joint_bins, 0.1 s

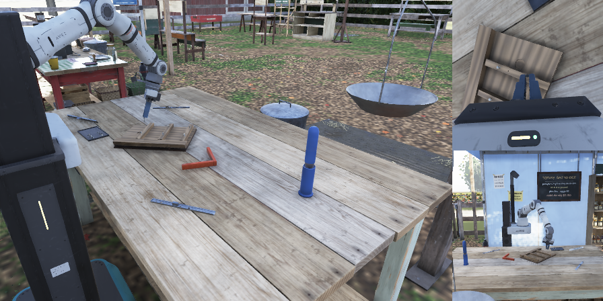R joints 65 64 72 7 66 -139, 332 -511 89, -5 38 -92, 93 -31 -18, 6. Torso joints 585. Base. Camera -1012 9 578, 73 -53 -44, -59 -81 0

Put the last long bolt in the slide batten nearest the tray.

132 130 127 136 127 119 0 128 128 128 128
